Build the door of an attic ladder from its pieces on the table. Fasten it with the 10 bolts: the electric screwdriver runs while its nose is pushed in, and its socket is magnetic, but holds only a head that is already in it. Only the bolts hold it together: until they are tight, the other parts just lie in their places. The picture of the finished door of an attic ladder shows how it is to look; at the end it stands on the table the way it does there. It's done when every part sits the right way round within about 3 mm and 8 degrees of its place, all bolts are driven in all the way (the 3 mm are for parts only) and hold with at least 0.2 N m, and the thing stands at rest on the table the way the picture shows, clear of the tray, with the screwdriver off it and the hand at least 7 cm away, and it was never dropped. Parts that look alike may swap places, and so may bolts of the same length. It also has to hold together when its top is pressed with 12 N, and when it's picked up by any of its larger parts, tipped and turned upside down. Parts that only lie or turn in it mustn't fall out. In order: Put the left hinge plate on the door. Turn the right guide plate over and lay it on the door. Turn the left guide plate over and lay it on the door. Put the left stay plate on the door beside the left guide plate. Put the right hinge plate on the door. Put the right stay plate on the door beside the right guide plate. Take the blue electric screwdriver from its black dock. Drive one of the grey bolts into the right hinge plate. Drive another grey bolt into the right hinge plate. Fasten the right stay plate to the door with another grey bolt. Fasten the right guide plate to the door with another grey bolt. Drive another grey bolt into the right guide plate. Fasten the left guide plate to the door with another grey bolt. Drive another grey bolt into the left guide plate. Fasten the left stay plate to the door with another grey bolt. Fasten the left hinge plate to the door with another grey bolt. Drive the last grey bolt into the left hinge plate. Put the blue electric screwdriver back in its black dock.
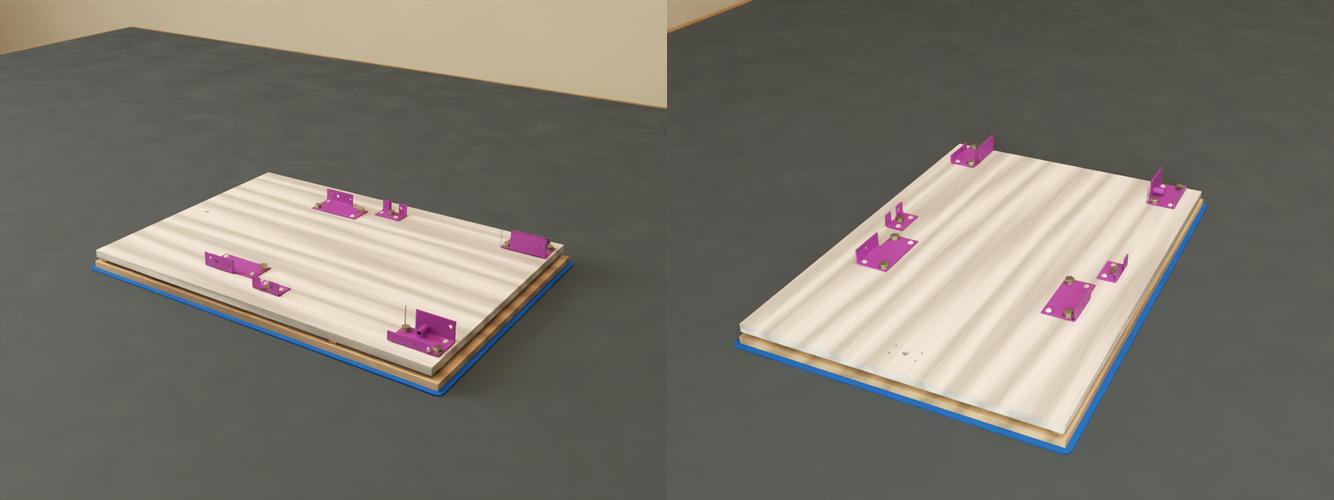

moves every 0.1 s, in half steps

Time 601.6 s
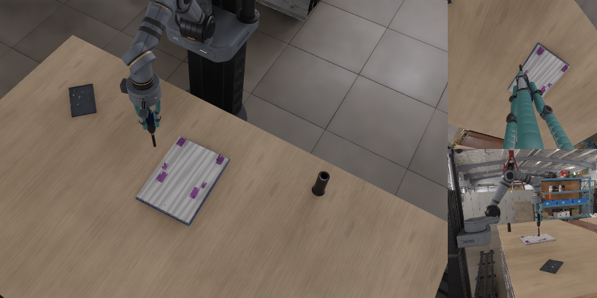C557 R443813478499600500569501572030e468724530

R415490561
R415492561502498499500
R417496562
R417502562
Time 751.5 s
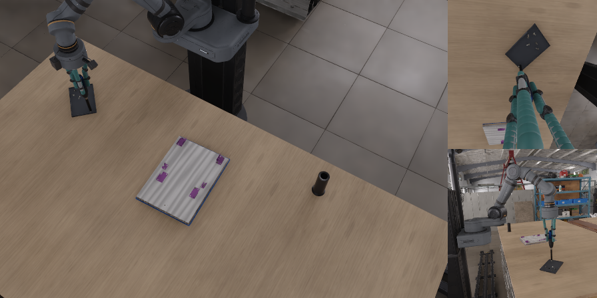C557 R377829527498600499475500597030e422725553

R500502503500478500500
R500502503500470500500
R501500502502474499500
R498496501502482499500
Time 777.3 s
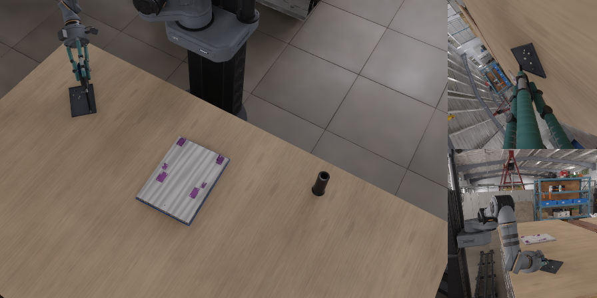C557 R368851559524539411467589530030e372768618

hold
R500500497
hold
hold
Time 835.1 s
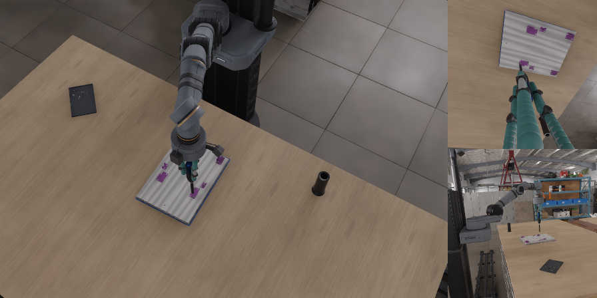C557 R480818433499600500454500589030e485748492

R500490500
R500482500
R501478502
R503478500
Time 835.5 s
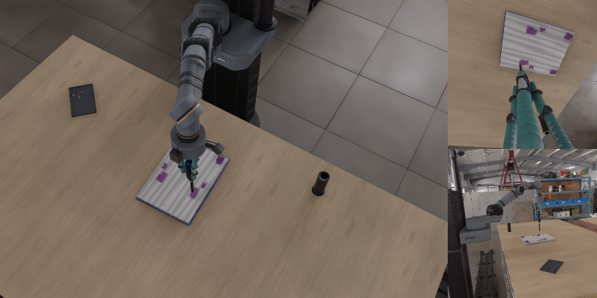C557 R480815433499600499454500589030e485749492

R501482502
R500488500
hold
hold
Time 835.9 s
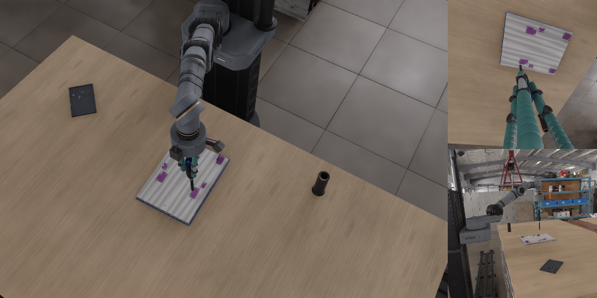C557 R480812433499600500454500589030e485751491

hold
R501498502
hold
hold
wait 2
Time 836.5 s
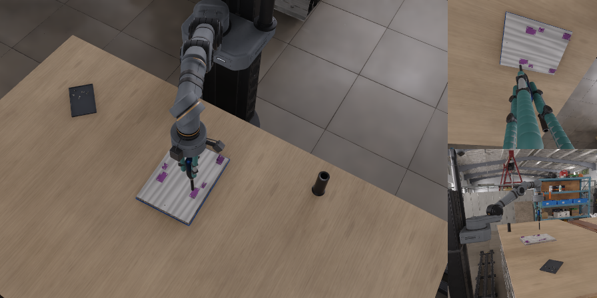C557 R480812433499600500454500589030e485750491

B500495500
B500483500
B500468500
B500459500
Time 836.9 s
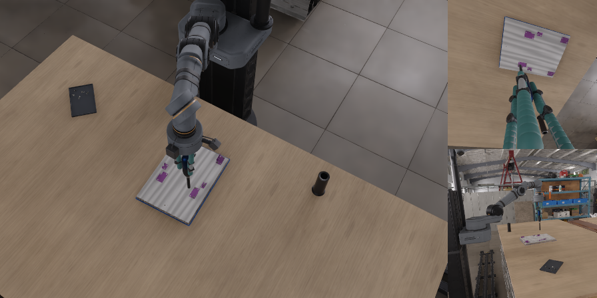C557 R475812436498600500454499589030e480750494

R492496503 B500460500
B500471500
B500487500
hold
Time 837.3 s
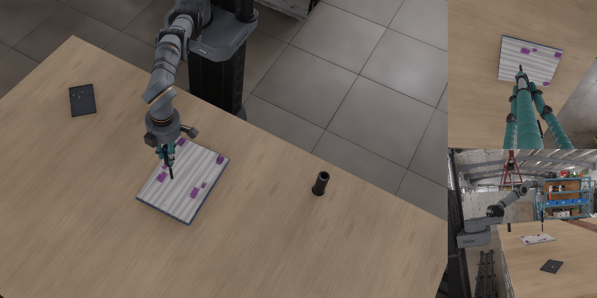C557 R462812443499600499454500589030e468750501

hold
hold
hold
hold
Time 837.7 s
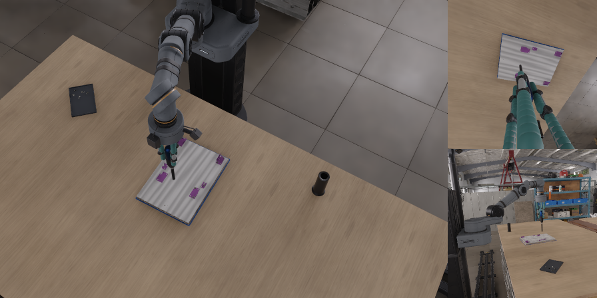C557 R464812443499600500454500589030e469750501

hold
hold
hold
hold
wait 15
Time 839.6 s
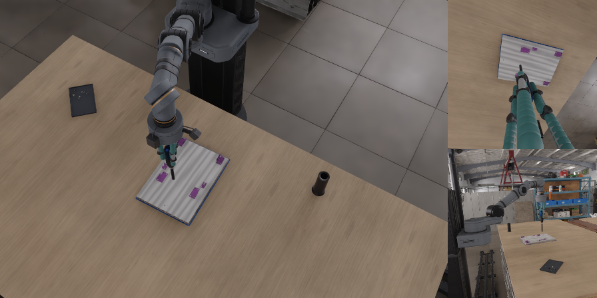C557 R463812443499600500454500589030e468750501

R493498508
R483498518
R466496535500502500500
R451494551500506500500
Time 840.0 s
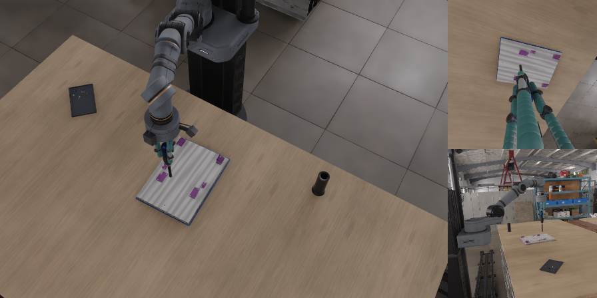C557 R460812447498600500454500589030e466744506

R436490565500508500500
R428490574502510499500
R425492576502510499500
R425492576502510499500
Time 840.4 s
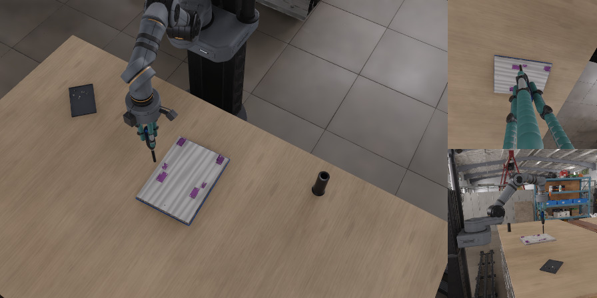C557 R444811461499600499461501592030e458731520

R427492577502512499500
R427492577503512500500
R428490574503510500500
R427490572502510499500
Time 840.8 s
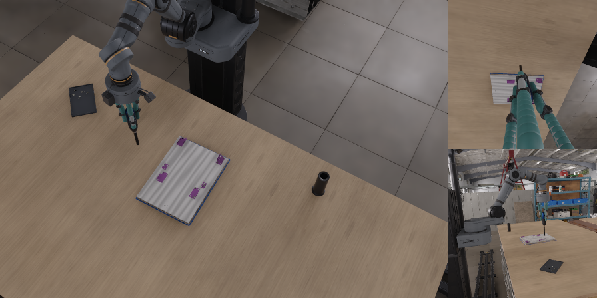C557 R428809478499600499469501595030e451724532

R427494572502512499500
R428496574502512499500
R428500574503510500500
R427506572503510500500
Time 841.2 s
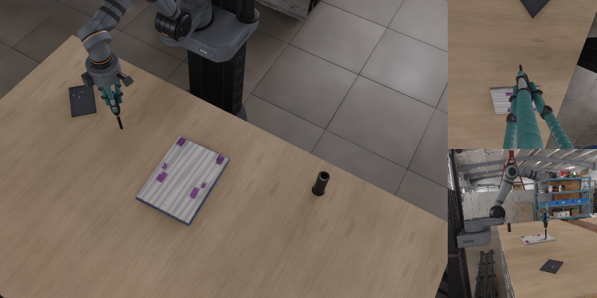C557 R412809494500600499477501597030e444721542

R427514572501510502500
R429518573500510500500
R429518573500510500500
R429518573501510502500
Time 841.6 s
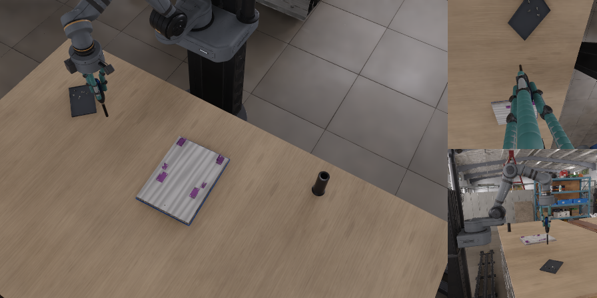C557 R396813510500600499484501599030e436720550

R429520573501510502500
R428520574501510502500
R428520574500510500500
R428520574500510500500
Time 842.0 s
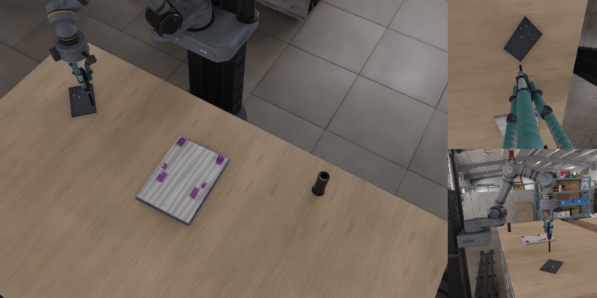C557 R380817526500600500492500600030e427721556

R429520573501510502500
R433520570500510503500
R443522557500508503500
R456522545501506502500
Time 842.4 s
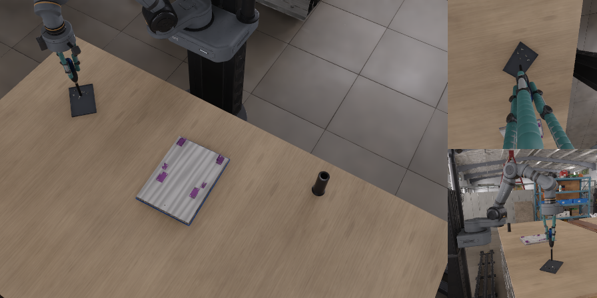C557 R366823541499600500499500600030e416724562

R473518528
R487512512
R495506504498502501500
hold
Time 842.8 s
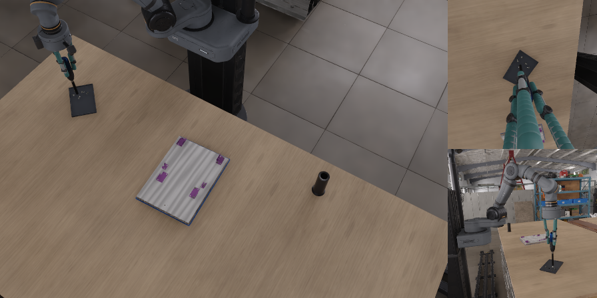C557 R362826545499600500501500600030e412725563

hold
hold
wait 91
R502498499
R503500498500498500500
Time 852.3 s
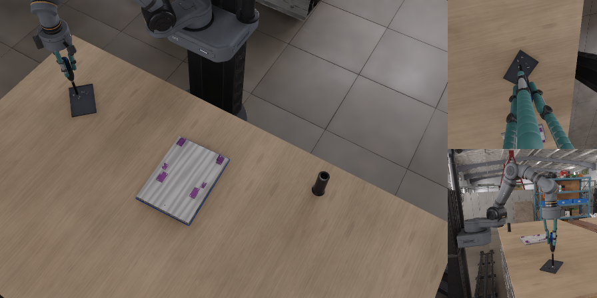C557 R362826545499600500501500600030e412725564

R505504496
R506508495501496502500
R506508495
R504508495500498500500
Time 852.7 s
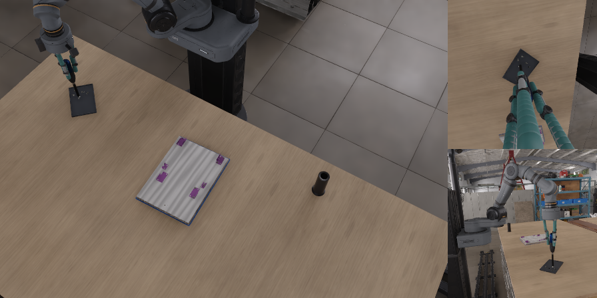C557 R363828544498600500499500600030e413725563

R502506499
R500506497500498500500
R501504494500496500500
R505500484500488500500
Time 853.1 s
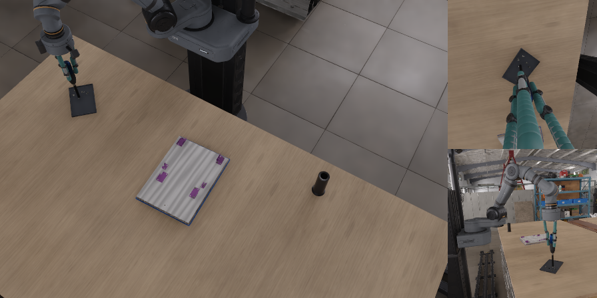C557 R363829543498600500496500600030e412726562

R506502475500482500500
R507502470500480500500
R509502466499478498500
R509502466499476498500
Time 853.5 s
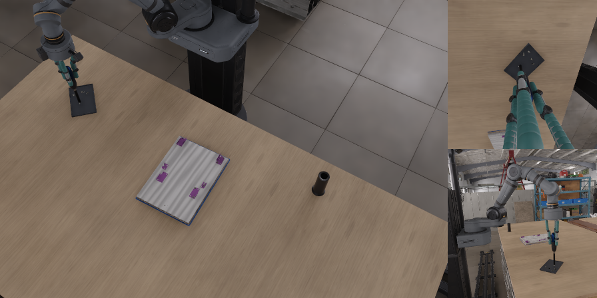C557 R365829536499600500479499598030e413727559

R509502466500476500500
R509502468498476501500
R508502467497476500500
R508502467499478498500
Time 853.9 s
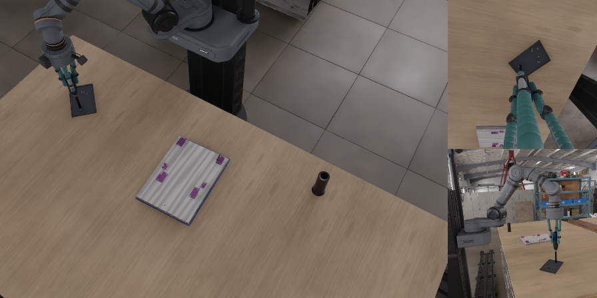C557 R367829529499600500462500593030e413727555

R506502471500480500500
R506498481500486500500
R503496490497494500500
R498490497497498500500
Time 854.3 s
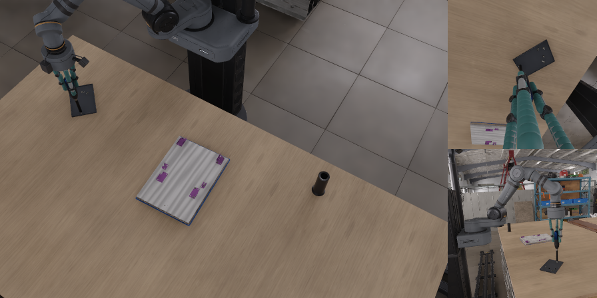C557 R368829525499600499454500589030e414728553

R494486502
R491486502
R491490502
hold
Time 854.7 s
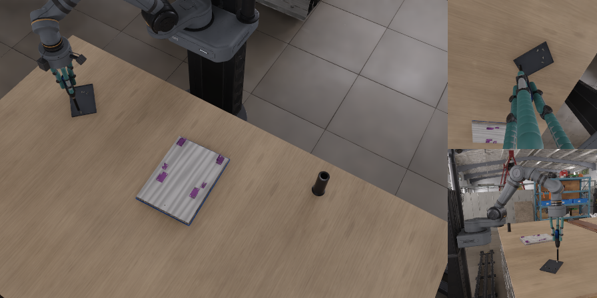C557 R366826525499600499454500589030e413728554

hold
hold
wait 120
R498498504499500498500
R494500512492498496500
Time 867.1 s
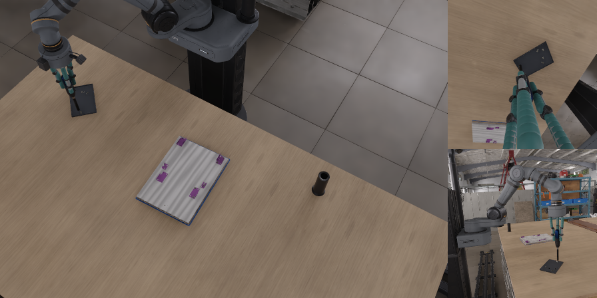C557 R366826526499600499454501589030e413728554

R488500524483496490500
R482502539471494484500
R477508550463494480500
R478512554458494481500
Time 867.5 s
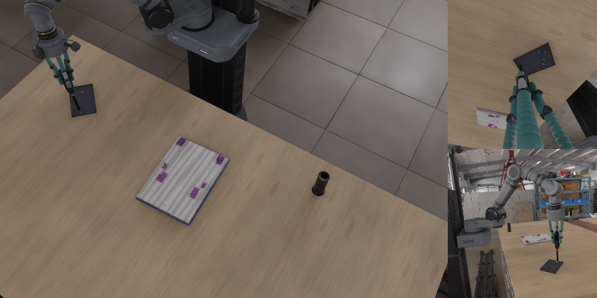C557 R363827532508598483452518586031e404729566

R479516553455494483500
R482522553454494485500
R485528554453496487500
R488532551453498490500
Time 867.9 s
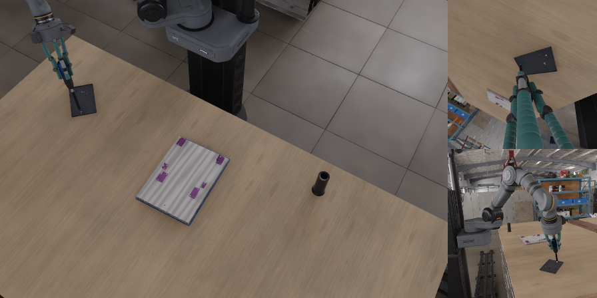C557 R358833545522583449453555569031e389736586

R493536548454500492500
R495538544454500495500
R498540541455502496500
R502542536457504499500
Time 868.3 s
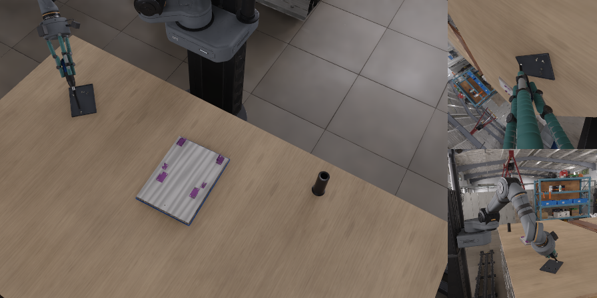C557 R357841554526559424456577545031e376752606

R504540529463504500500
R506534521470504500500
R504526512480502500500
R501516504
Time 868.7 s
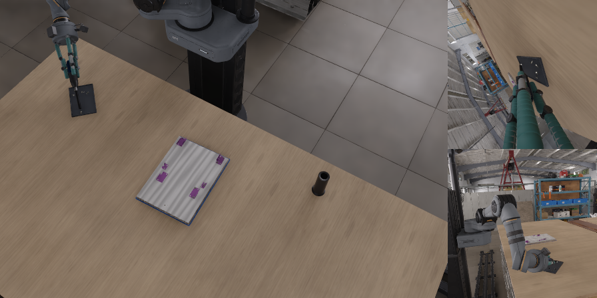C557 R358849559524541412457586528031e370769618

R500506500498500501500
hold
hold
R501500502499500498500
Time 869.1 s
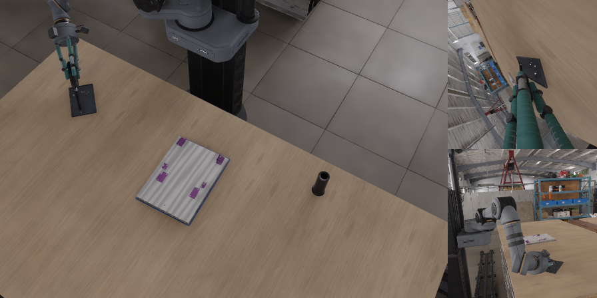C557 R358850559524539411456586526031e370770618

hold
hold
hold
R500498500
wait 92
R500500500
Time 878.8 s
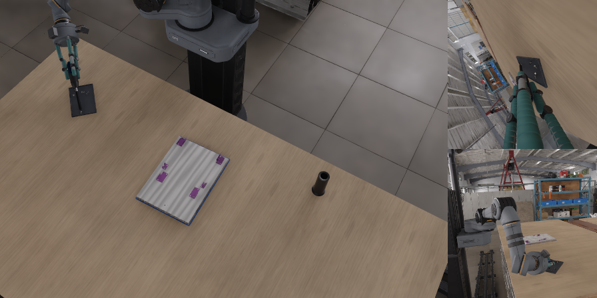C557 R358850559524539411457586526030e370771618

R499502498
R500504497
R501506494
R501504494
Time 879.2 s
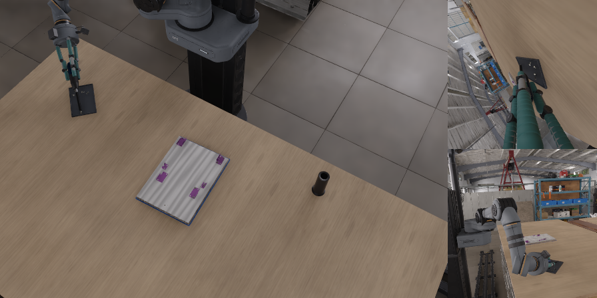C557 R358851559524539411457586526030e369772618

R502502496
R502502496
R501500494
R501500494502502499500
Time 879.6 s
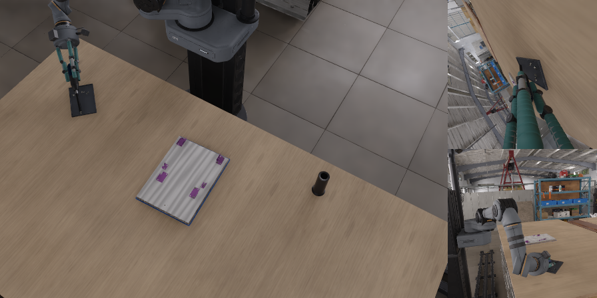C557 R358851557524538411457587525030e369772617

R502500496504502495500
R502500496503504490500
R502500496503504490500
R500498497504506489500
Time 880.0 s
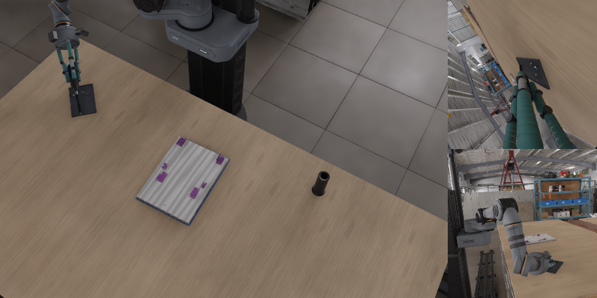C557 R359851557524538411463588528030e369772616

R500498497503506488500
R500500497503504490500
R500500497502502493500
hold
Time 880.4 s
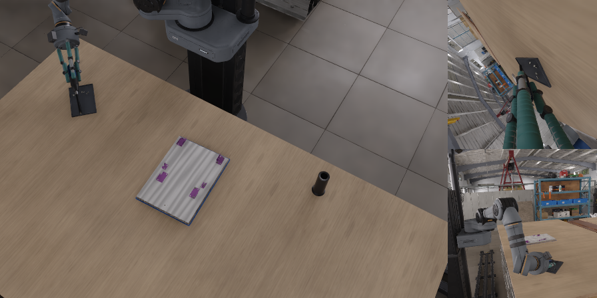C557 R359851557524539411470590531030e369771616

hold
hold
hold
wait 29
R500496497
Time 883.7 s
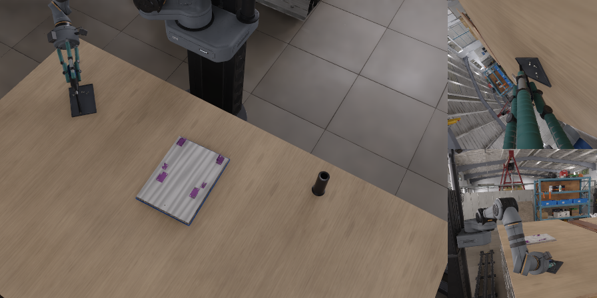C557 R359851557524539411471590532030e369771616

R500490497
R504482495
R507474492500498497500
R514468479508492494500
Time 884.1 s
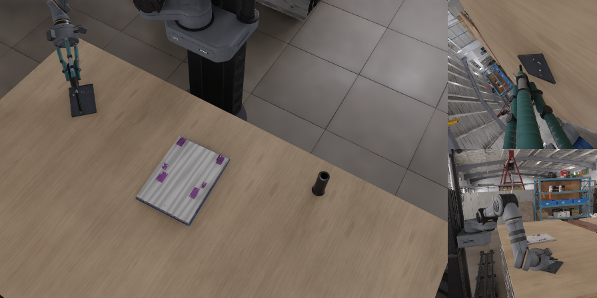C557 R359848555524540411471590532030e370768615

R524462465516486491500
R535458444522480489500
R543458431526478485500
R549460419528476484500
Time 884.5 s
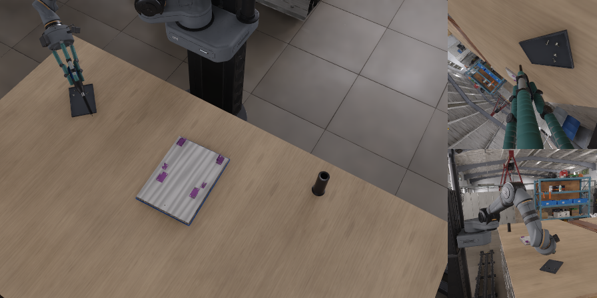C557 R368838542542553426474585546031e374755599

R551462415528476484500
R551462415530476487500
R552462416533480490500
R556464418534482495500
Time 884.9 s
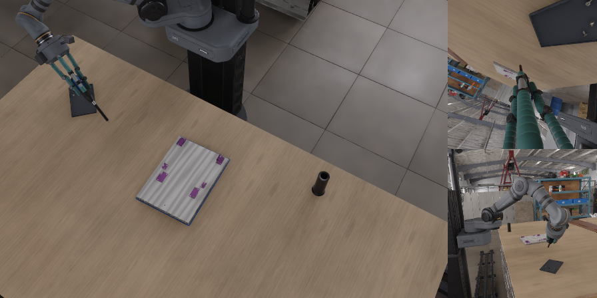C557 R379830523557564449471574561031e381748576

R559466421536484501500
R557466423535486504500
R557468423535488506500
R560472423533490510500
